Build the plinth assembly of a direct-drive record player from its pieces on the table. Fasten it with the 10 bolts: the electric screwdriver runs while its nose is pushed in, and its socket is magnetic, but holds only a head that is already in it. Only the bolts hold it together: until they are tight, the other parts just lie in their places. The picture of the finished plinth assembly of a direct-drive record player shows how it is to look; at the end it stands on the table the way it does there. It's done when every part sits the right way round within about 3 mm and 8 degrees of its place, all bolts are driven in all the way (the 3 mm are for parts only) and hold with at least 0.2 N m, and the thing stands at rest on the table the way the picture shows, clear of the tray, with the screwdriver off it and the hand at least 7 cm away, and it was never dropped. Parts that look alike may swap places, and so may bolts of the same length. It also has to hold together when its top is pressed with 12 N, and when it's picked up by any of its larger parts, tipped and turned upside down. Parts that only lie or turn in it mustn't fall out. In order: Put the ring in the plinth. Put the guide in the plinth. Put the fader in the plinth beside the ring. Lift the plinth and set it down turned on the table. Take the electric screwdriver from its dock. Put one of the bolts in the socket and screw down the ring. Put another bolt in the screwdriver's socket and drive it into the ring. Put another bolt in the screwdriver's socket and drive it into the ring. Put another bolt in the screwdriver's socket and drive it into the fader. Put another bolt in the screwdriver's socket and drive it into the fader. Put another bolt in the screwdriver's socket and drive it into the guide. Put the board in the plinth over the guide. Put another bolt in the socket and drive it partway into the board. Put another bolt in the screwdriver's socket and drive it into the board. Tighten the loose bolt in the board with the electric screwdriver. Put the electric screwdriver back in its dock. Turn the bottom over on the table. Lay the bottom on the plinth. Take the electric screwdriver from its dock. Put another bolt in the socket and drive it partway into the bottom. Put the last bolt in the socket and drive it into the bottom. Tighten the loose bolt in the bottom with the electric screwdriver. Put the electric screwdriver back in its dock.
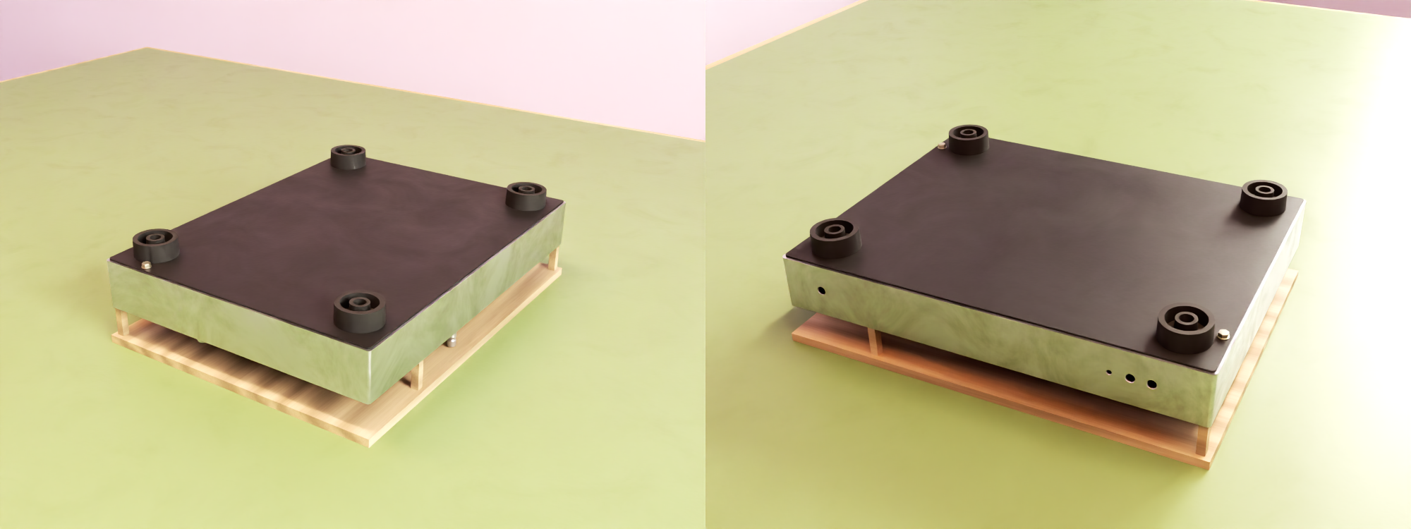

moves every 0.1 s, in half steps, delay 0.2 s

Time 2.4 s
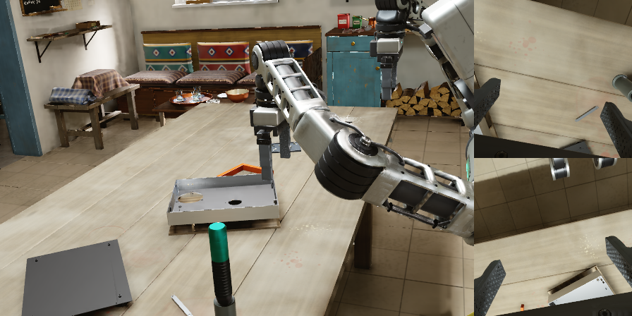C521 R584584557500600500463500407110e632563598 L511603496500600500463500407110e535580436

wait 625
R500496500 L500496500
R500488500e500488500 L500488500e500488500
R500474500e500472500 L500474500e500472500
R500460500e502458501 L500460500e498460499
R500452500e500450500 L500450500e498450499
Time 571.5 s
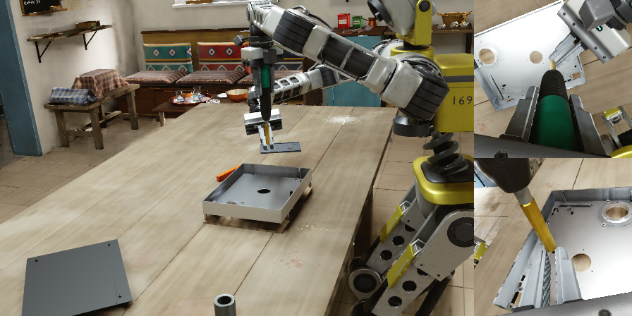C521 R513632611508548412400509496008e572599694 L513592610500600500583500555031e528543540

R504516562521488512500 L502514428
R504520566526486515500 L501528410
R505522567528484516500 L503532406e498506408
R505526569531484515500 L502534408
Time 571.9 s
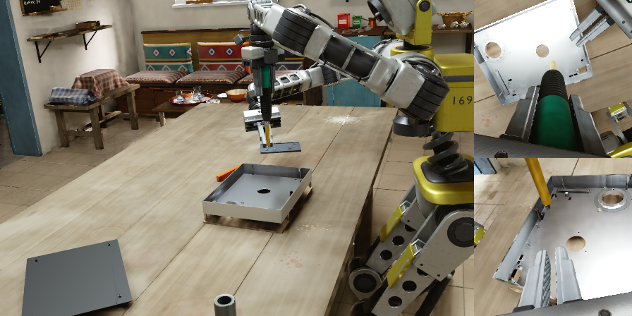C521 R514634623509557418400503491008e575596696 L513592599500600500583500555031e526542525

R504524571531484515500 L503534411
R501524572531484515500 L502536412
R501526572530484517500 L501536414
R499524571530484517500 L502534412
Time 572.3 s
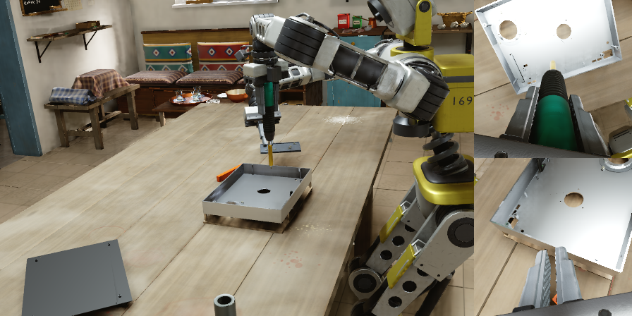C521 R515640638511574434402495479008e577593698 L513600579500600501583500555031e528546506

R497520570531484515500e507480508 L502532412
R497520570531484515500 L501536425e525522434
R499520571530484517500 L499544442
R500520573528484516500 L498542468
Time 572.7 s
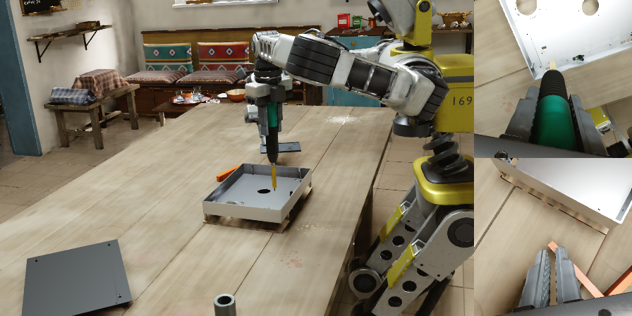C521 R514645654508588454407490465008e579589700 L513608560500600501583500555031e532552489

R503520572528484516500 L500538491
R501520572530484517500 L500526500
R499520571530484517500 L502516501
R499520571531484515500 L500506500
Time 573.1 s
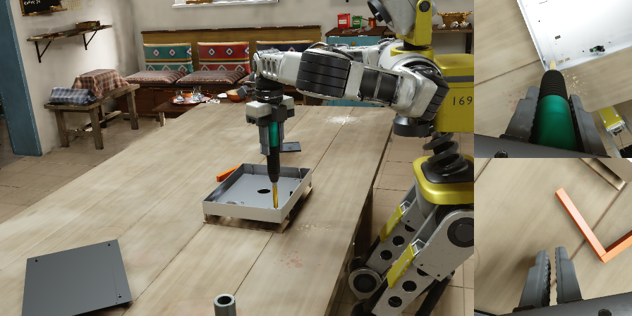C521 R515649670501597474413488452008e584587703 L513618554500600500583500555031e533556485

R499520571531484515500
R497518572530484517500 L499498502
R497518572530484517500
R494518573530486517500
